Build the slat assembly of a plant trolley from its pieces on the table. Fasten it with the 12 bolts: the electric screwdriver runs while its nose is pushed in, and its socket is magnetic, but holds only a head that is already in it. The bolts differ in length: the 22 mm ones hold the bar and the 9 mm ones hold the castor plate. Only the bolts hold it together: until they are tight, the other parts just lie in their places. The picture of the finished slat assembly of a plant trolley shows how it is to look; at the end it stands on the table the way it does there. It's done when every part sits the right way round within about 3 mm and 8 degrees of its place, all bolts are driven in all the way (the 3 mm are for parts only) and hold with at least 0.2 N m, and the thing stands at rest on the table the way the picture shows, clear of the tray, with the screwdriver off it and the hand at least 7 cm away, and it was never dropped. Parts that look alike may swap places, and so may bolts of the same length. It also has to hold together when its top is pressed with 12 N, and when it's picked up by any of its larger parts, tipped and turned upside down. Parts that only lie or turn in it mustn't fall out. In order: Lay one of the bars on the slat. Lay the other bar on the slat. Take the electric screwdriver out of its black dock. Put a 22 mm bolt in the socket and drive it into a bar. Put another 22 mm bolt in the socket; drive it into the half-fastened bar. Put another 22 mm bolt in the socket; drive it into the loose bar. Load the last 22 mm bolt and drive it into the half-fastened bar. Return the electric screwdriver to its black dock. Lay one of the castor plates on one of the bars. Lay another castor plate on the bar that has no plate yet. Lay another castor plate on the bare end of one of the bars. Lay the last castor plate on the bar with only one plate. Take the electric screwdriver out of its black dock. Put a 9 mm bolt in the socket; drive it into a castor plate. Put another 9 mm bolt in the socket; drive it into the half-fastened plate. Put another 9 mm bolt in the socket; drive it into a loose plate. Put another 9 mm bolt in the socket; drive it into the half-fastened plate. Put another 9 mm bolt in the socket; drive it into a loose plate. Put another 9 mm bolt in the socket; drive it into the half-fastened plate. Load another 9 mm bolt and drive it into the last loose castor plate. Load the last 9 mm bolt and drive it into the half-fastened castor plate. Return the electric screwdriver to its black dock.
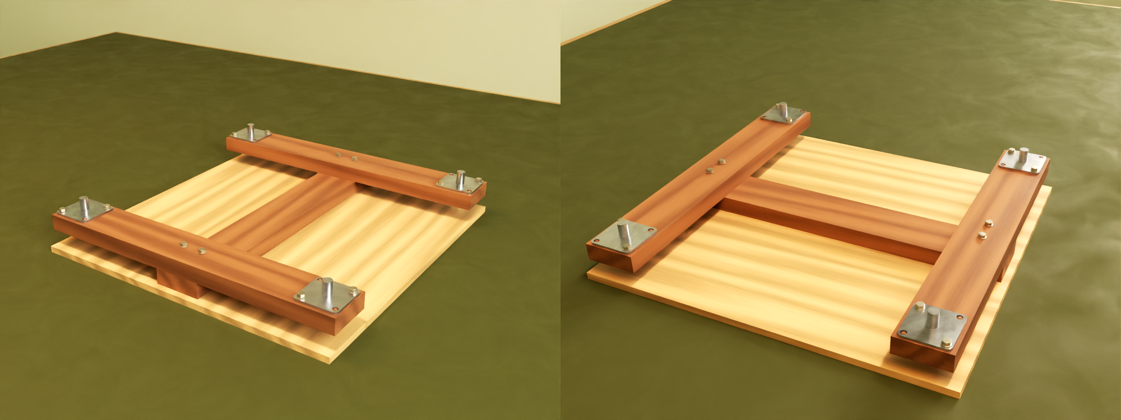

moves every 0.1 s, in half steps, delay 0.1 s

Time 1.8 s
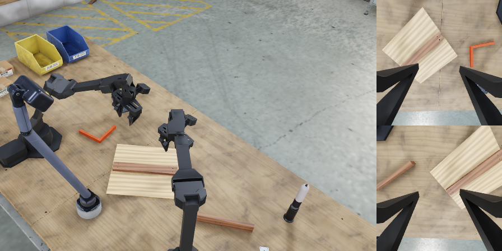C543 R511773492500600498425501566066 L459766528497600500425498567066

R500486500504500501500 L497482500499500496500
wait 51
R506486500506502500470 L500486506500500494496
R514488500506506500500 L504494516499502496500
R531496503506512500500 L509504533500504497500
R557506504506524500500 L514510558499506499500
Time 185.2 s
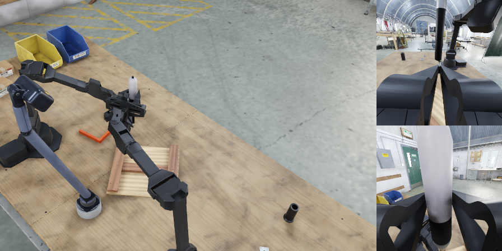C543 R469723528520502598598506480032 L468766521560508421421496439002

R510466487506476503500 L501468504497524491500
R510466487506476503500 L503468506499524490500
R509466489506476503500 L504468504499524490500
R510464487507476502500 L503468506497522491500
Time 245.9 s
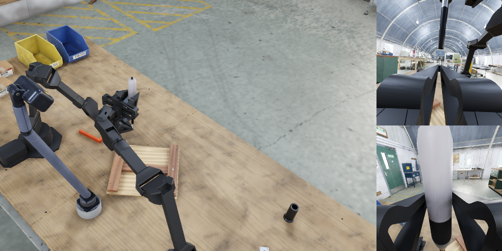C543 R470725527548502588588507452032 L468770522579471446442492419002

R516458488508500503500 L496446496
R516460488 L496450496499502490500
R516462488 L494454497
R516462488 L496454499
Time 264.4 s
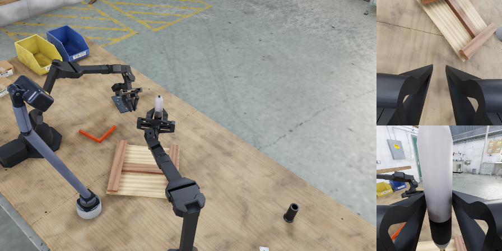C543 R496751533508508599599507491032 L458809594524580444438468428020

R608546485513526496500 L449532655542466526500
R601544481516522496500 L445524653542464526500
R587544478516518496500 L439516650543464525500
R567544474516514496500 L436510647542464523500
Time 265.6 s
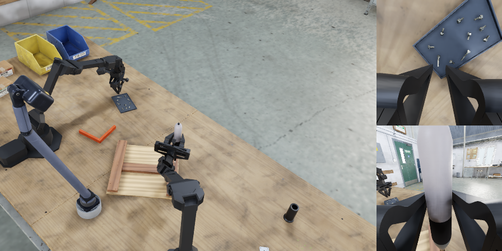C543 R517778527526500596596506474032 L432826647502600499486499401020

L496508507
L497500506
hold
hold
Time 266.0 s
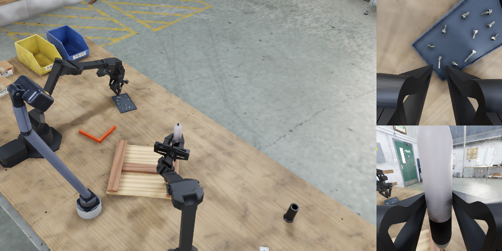C543 R516779527526500597596506474032 L432829647502600499486500401020

hold
hold
R497476500
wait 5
R497476500
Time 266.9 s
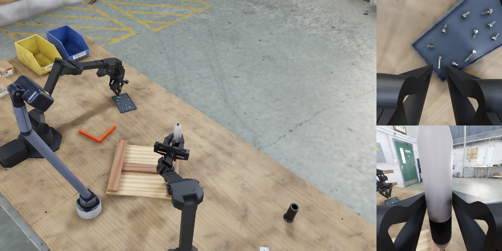C543 R516779527526500597596506474032 L432829647502600499486500401020

hold
hold
hold
hold
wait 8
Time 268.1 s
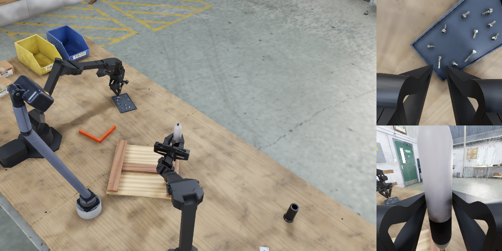C543 R516779527526500597596506474032 L431829647502600499486500401020

hold
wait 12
L498490507504498499488
hold
L498494507
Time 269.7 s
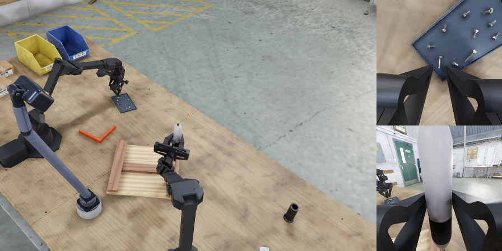C543 R516779527526500597596506474032 L431829648502600500486500401015

L498498507
L497504506
L497512503
L497514503
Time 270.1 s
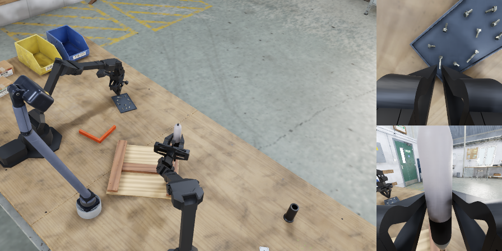C543 R516779527526500597596506474032 L431831648502600500486501401007

L497514503
L499512504
L499508501
L499504501500498500493
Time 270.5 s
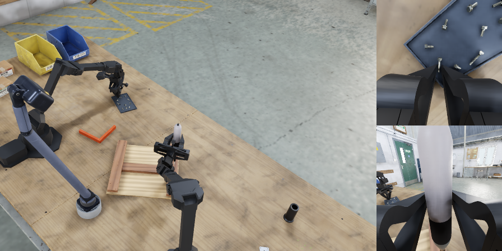C543 R516779527526500597596506474032 L431834647502600500486500401007

L499500501
R497476503
R496480501 L497502506
R494482500
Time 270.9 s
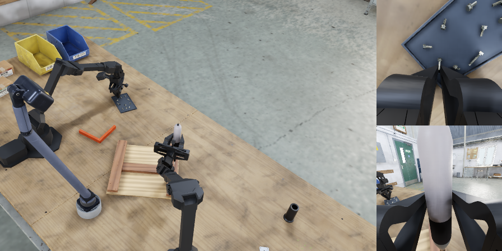C543 R516779527526501597596506474032 L431834647501600500486500401002

R493484498
R492486497
R490486498
R490484498
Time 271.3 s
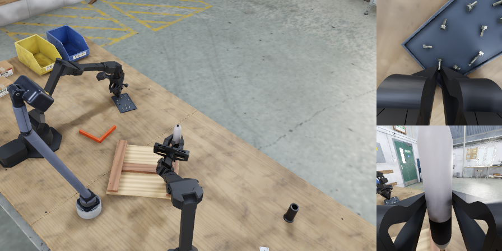C543 R516780527526500596596506474032 L431834647501600500486500401002

R493482498
R493480498
hold
hold
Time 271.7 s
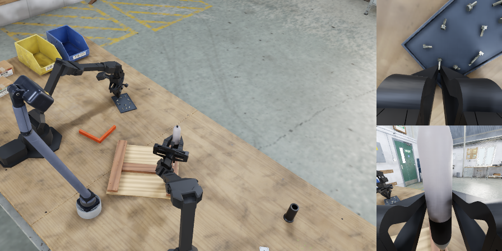C543 R516781527526500596596506474032 L431834647502600500486500401002

hold
hold
hold
hold
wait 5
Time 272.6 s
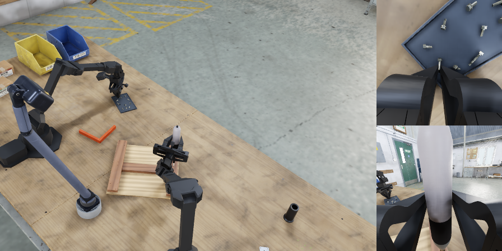C543 R516781527526500596596506474032 L431834647502600500486500401002

hold
hold
hold
hold
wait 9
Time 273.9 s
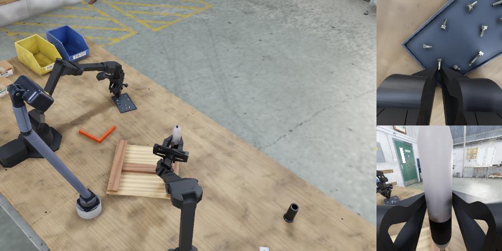C543 R516781526526500596596506474032 L431834647502600500486500401002

R494476500
hold
R493478498
hold
R493480498
R492480500
R492480500
R490480498
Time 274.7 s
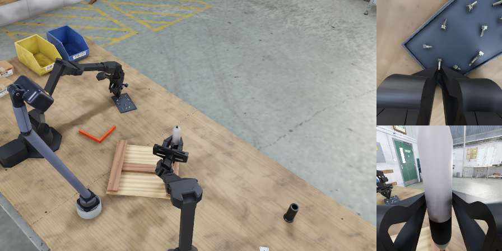C543 R515782526526500596596506474032 L431834647502600500486500401002

R490482498
hold
R493484498
R494484500
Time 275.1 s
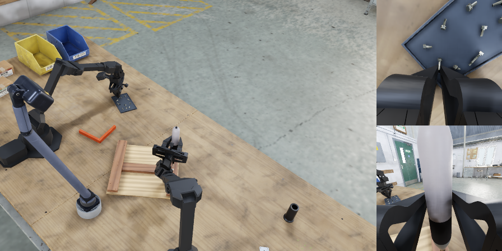C543 R515782526526500596596506474032 L431834647502600500486500401002

R494484500
R494484500
hold
R494482500
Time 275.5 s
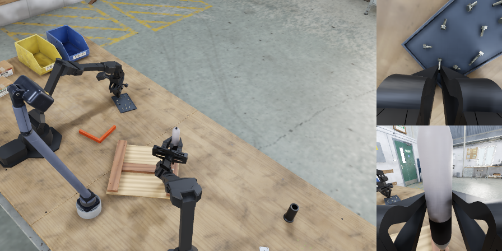C543 R515783526526500596596506474032 L431834647502600500486500401002

hold
hold
hold
hold
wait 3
